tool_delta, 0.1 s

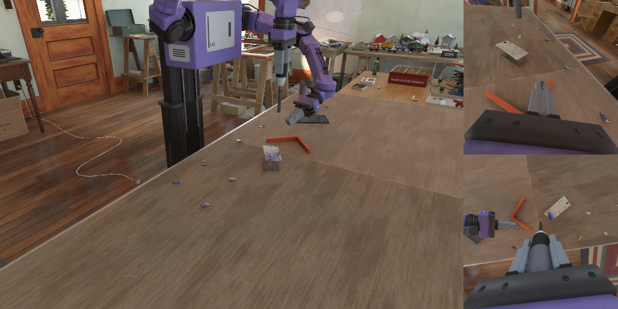R 162 215 1057, 0 100 0, -54 0 -84, 34. L 224 438 1169, -73 48 -49, -53 4 84, 2. Base. Camera 524, 0 45 89, 100 0 0

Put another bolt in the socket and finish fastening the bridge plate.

R500500499500500500490 L522480530515516493498 B500500500
